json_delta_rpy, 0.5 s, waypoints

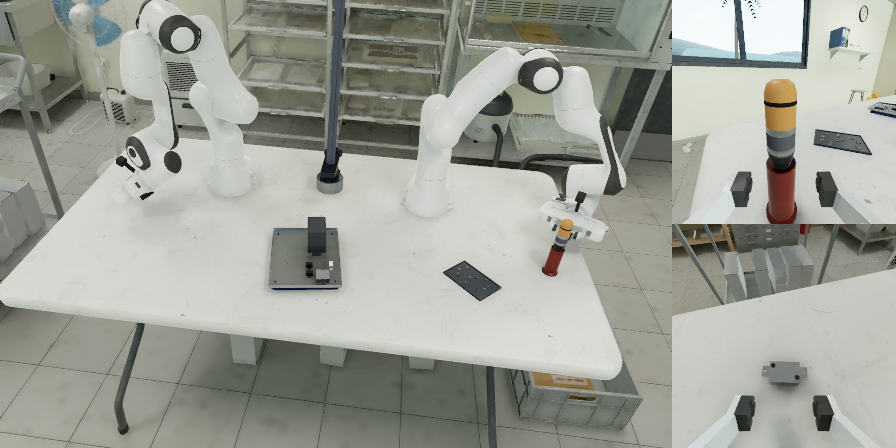R 216 -674 48, -24 -75 -62, -95 30 0, 49. L 299 763 120, 88 -47 5, -47 -88 0, 54. Camera 1648 196 1075, -80 -8 -60, -13 99 4

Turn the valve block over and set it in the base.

{"right": {"position": {"x": -3.9, "y": -10.0, "z": -17.7}, "rotation": {"roll": -0.3, "pitch": -0.1, "yaw": -1.6}, "grip": 0.54}, "left": {"position": {"x": 0.0, "y": 0.0, "z": 0.3}}}
